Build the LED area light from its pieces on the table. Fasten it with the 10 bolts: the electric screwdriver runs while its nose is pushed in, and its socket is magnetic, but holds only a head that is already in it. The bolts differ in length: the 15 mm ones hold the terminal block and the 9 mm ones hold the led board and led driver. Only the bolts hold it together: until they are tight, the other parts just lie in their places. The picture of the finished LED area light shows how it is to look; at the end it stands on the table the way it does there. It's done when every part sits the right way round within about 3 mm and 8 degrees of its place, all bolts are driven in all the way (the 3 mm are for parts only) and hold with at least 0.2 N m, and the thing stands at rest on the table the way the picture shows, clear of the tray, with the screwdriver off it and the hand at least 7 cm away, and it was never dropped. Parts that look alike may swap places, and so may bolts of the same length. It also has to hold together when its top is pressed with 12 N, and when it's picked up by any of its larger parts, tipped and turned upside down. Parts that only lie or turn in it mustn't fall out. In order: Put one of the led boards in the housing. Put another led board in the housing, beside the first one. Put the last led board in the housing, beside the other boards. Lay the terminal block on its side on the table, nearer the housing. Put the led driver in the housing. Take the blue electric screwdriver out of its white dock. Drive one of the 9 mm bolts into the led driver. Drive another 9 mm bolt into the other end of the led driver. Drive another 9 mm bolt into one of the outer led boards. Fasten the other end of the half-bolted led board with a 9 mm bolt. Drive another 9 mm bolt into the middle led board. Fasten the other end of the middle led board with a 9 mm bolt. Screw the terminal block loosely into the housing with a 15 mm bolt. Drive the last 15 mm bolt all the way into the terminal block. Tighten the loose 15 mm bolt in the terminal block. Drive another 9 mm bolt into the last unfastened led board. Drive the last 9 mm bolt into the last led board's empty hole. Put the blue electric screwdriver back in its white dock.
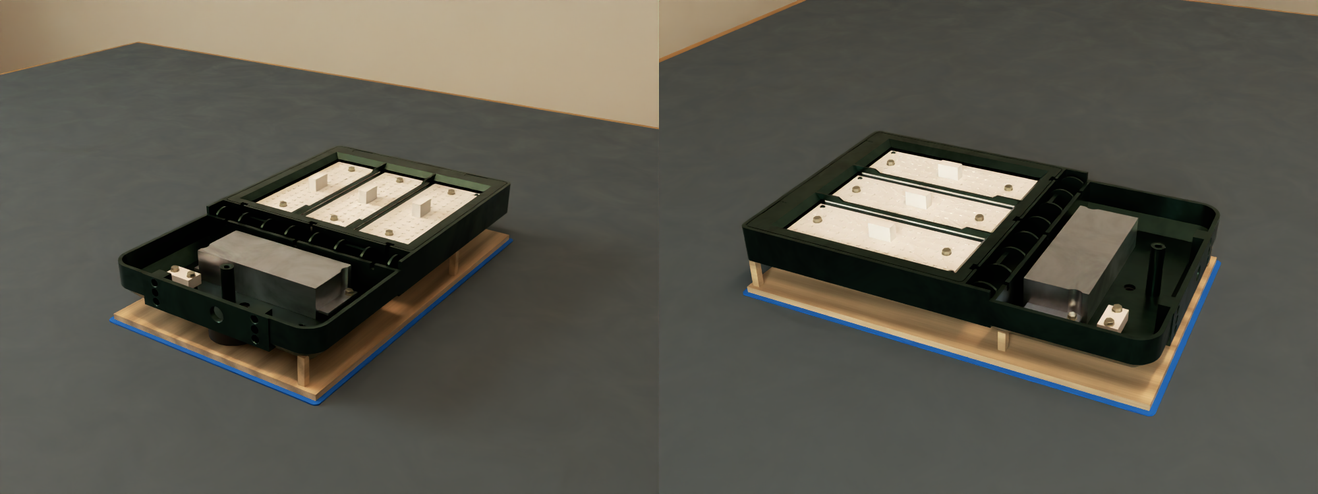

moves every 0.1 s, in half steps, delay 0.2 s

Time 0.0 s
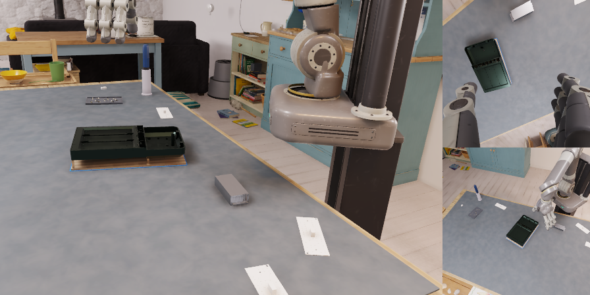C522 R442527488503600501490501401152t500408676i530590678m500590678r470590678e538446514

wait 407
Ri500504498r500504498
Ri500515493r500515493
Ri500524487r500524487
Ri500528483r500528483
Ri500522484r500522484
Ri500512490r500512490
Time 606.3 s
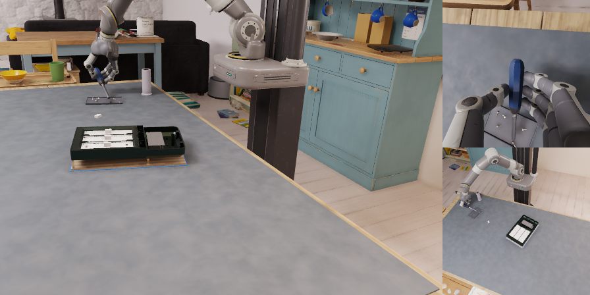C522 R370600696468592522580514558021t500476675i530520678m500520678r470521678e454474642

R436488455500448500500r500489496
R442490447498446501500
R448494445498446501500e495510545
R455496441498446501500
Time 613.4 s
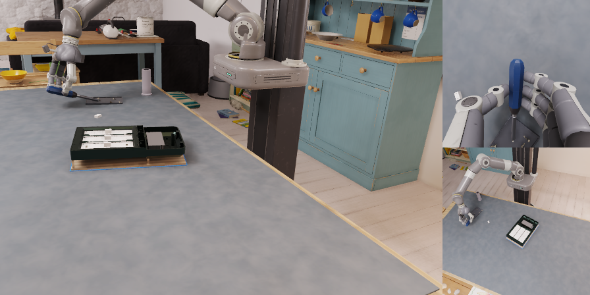C522 R351605645485592465430515569021t500476675i530520678m500520678r470520678e444489664

R515500514
R515500514
R516498512
R514498512
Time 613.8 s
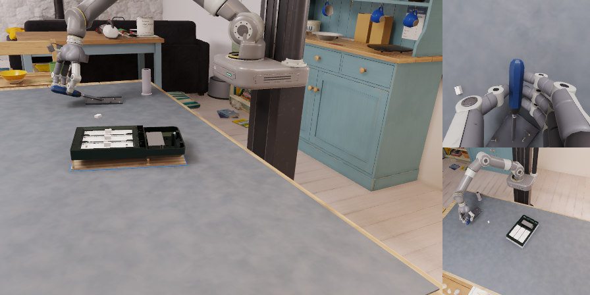C522 R354605648485592465430515569021t500476675i530520678m500520678r470520678e446487666

R515500514
R515500514
R516498512
R518498511
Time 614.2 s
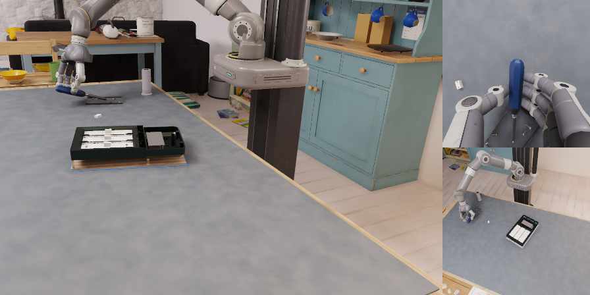C522 R357605651485592465430515569021t500476675i530520678m500520678r470520678e448485668

R517498514
R515498516
R515498514
R516498512
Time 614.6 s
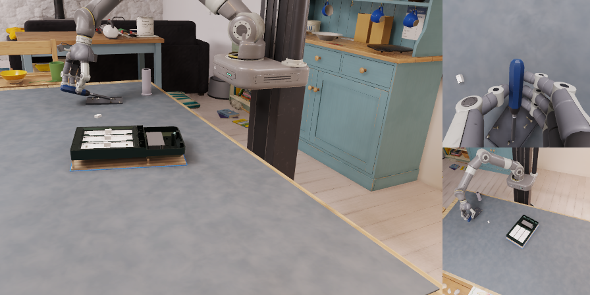C522 R361605654485592465430515569021t500476675i530520678m500520678r470520678e450483670

R516500512
R515498514
R517498514
R516498512
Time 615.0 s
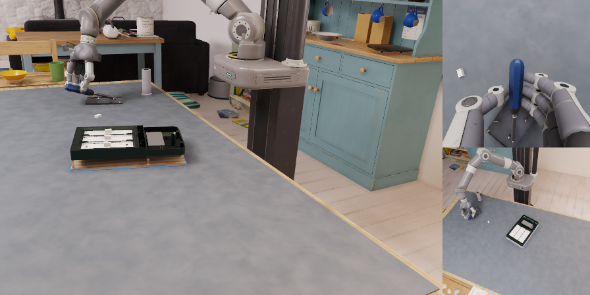C522 R364605657485592465430515569021t500476675i530520678m500520678r470520678e452481672

R514498512
R512498513
R511498509
R508498506
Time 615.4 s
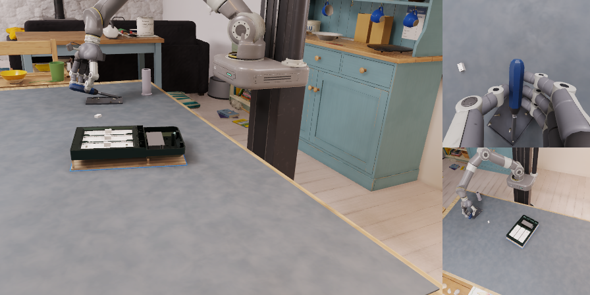C522 R368605660485592465430515569021t500476675i530520678m500520678r470520678e454480673

R508500506
R506500506
hold
hold
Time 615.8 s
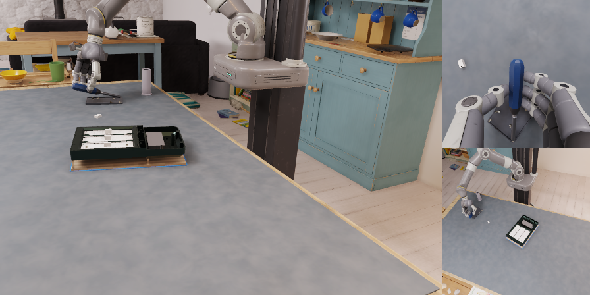C522 R369605661485592465429515569021t500476675i530520678m500520678r470520678e454479674

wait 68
R502496499
R498484494499498498500
R497472482498496499500
R506468456495490497500
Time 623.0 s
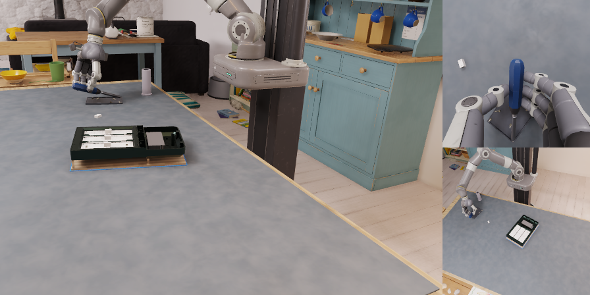C522 R369605661486592464429516569021t500476675i530520678m500520678r470521678e455479674

R519472432491482497500
R527476417486478496500
R532478413484476495500
R534476412484474495500
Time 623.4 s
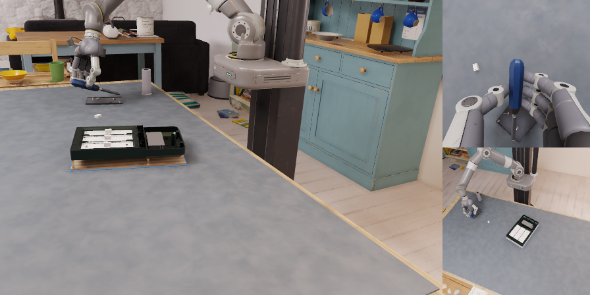C522 R371599650491591458423520561021t500476675i530520678m500520678r470520678e456476671

R536474412482474495500e501500502
R540472412482476495500
R541472416482476495500
R541472414480476496500
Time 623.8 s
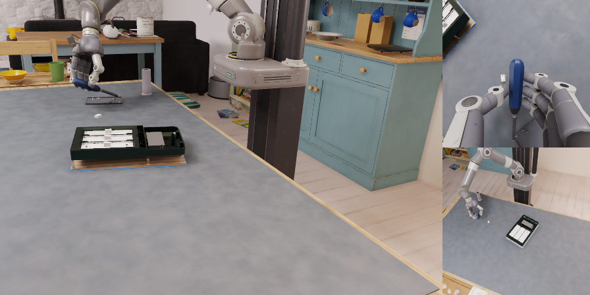C522 R379594630504585447414530542021t500476675i530520678m500520678r470520678e456476671

R541474414479476498500
R539474415477476499500
R539472415477478499500e490514507
R541472414477478499500
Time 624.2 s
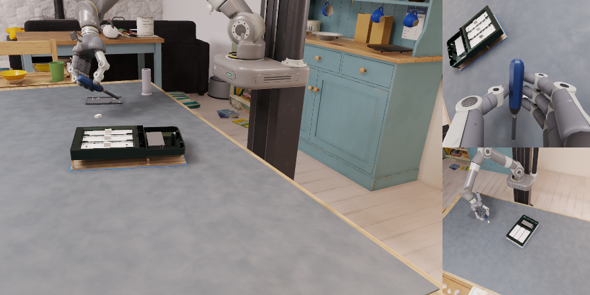C522 R389588610516576437409536520021t500476675i530520678m500520678r470521678e455476670

R544472418477478499500
R543472420475480499500
R543474422475482501500
R542476425475482501500
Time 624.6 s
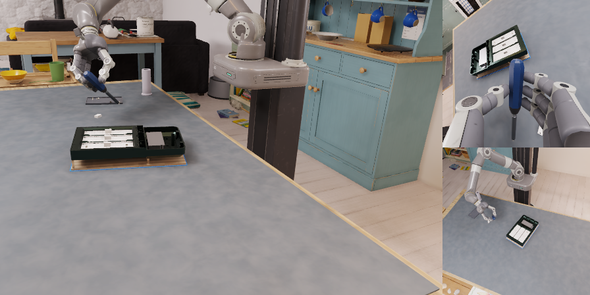C522 R398582591528564428408538498021t500476675i530520678m500520678r470521678e453479671

R542476426473484502500
R541476429473486502500
R538474434473486502500
R539472436473486502500e481532512
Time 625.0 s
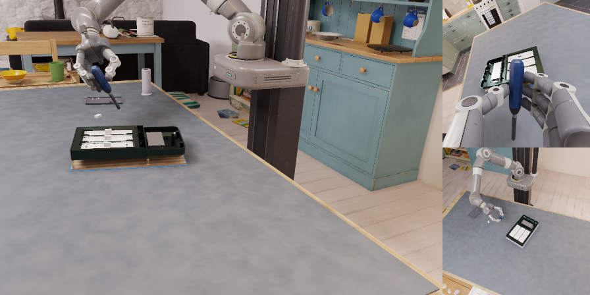C522 R408577574537549421409534478021t500476675i530520678m500520678r470520678e450483671

R539474436474488504500
R538474440472490504500
R538474440472490504500
R536474441472492504500
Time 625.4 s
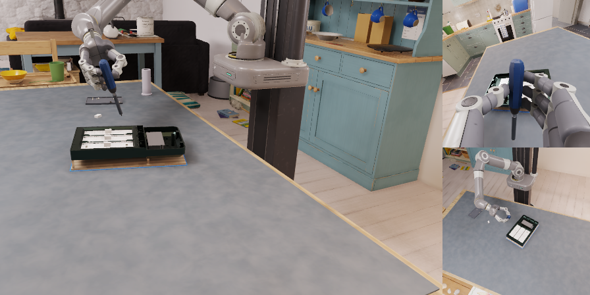C522 R417571559545534417411526463021t500476675i530520678m500520678r470520678e445490673

R537478443472494504500
R536486445472496504500
R534494448472496504500
R530500453474498504500
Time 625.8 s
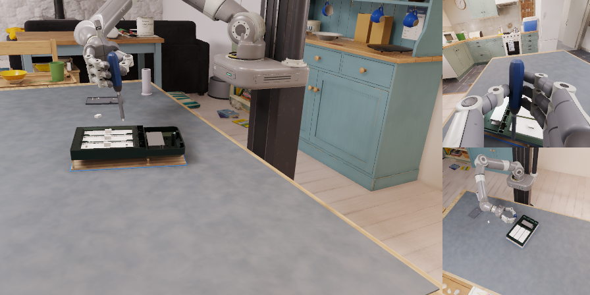C522 R425565545549517415413514453021t500476675i530520678m500520678r470520678e440500673

R524504463478500503500
R520506475486500502500
R512508484492500502500
R508510491494500502500
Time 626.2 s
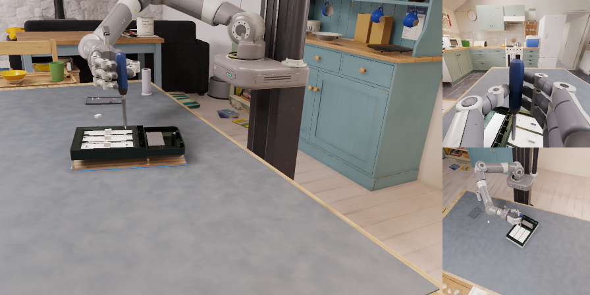C522 R432566535550503414414503450021t500476675i530520678m500520678r470520678e435512673

R503512497
R500508500
hold
hold
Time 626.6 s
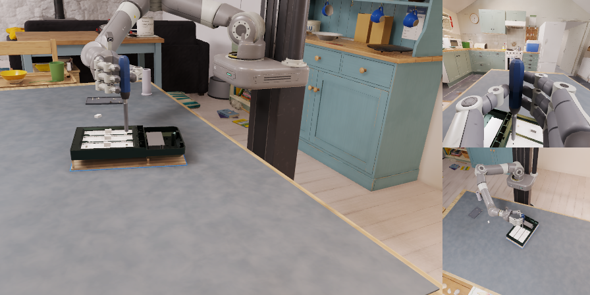C522 R433568534550501414414500450021t500476675i530520678m500520678r470520678e434515672

hold
hold
hold
hold
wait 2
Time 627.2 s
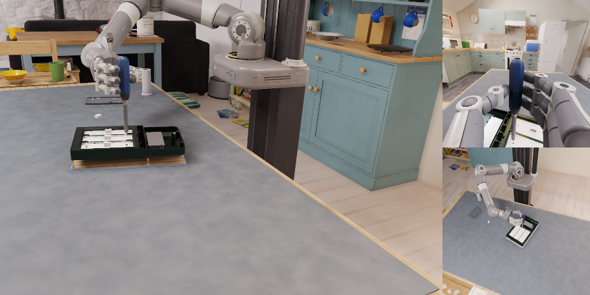C522 R433568534550501414414500450021t500476675i530520678m500520678r470520678e434515672

hold
hold
Rt500519492
hold
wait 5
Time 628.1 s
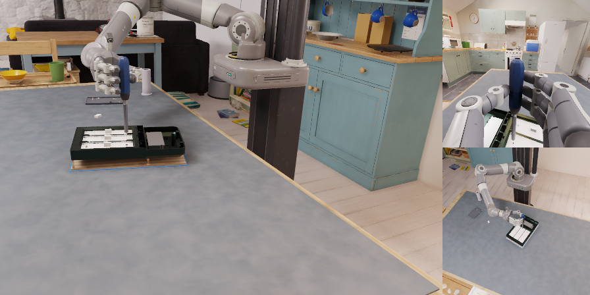C522 R433568534550501414414500450021t500476675i530520678m500520678r470520678e434515672

hold
hold
hold
hold
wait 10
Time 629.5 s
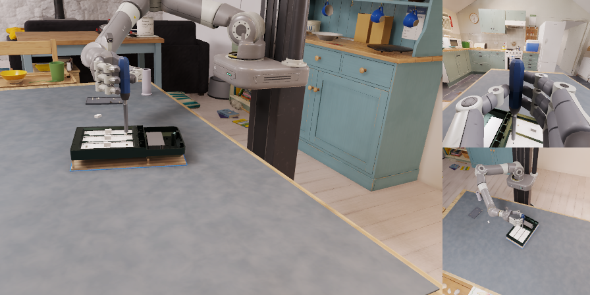C522 R433568534550501414414500450021t500476675i530520678m500520678r470520678e434515672

hold
hold
Ri500489496
hold
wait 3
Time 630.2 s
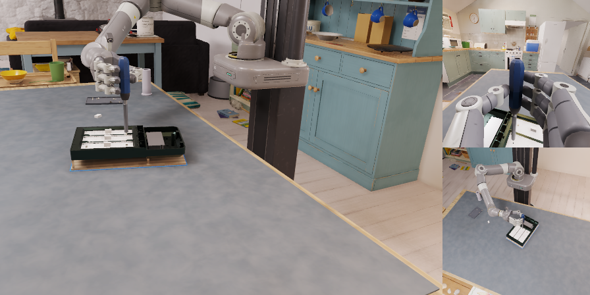C522 R433568534550501414414500450021t500476675i530520678m500520678r470520678e434515672

hold
hold
hold
hold
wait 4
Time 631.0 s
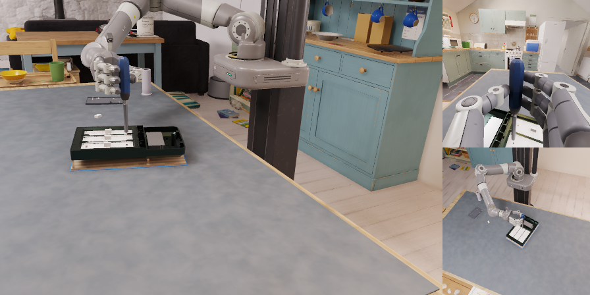C522 R433568534550501414414500450021t500476675i530520678m500520678r470520678e434515672

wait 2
R500500500
R500504500
R499508502499500498500
R497510503
R497508503
hold
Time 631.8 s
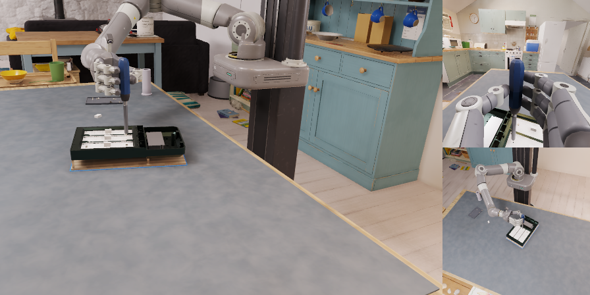C522 R433569534550500414414501450021t500476675i530520678m500520678r470520678e434517672

R500500500
hold
hold
hold
hold
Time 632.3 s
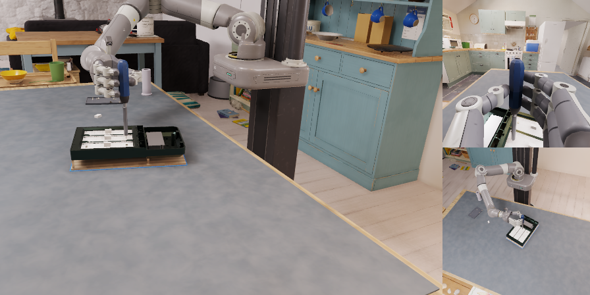C522 R432570534550500414414501450021t500476675i530520678m500520678r470520678e434517672

hold
hold
hold
hold
hold
hold
hold
hold
hold
hold
R502500499
hold
R501498498
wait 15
R501500502
R501504502
R500508500
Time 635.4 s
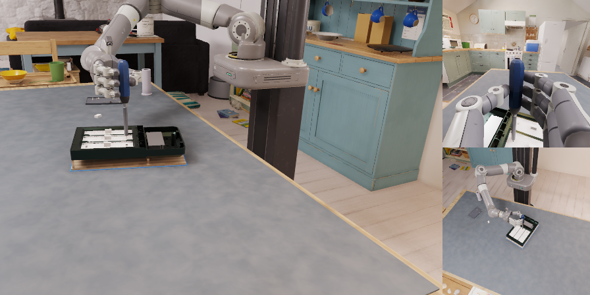C522 R432570534550500414414501450021t500476675i530520678m500520678r470520678e434517672

hold
hold
R501504502
hold
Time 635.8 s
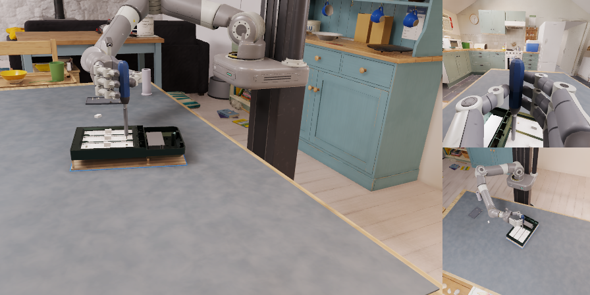C522 R432571534550500414414501450021t500476675i530520678m500520678r470520678e433518672

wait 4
R500500500
R500496500
hold
hold
hold
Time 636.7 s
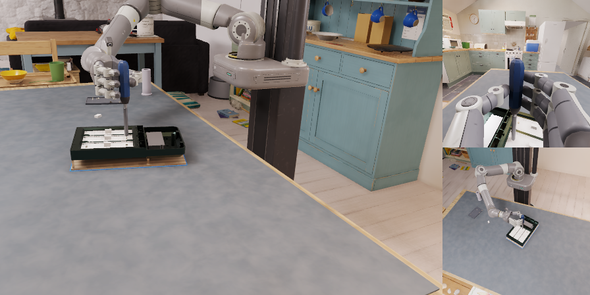C522 R432571534550500414414501450021t500476675i530520678m500520678r470520678e434518672

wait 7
R502498499
hold
hold
hold
hold
hold
hold
R498498501
hold
R500498500
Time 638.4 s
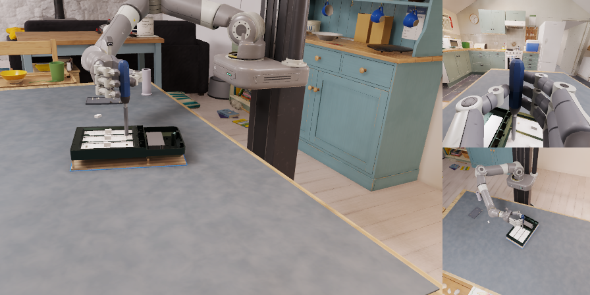C522 R433570534550500414414501450021t500476675i530520678m500520678r470520678e434517672

hold
hold
R500498500
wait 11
R500500500
R499506498
R499508498
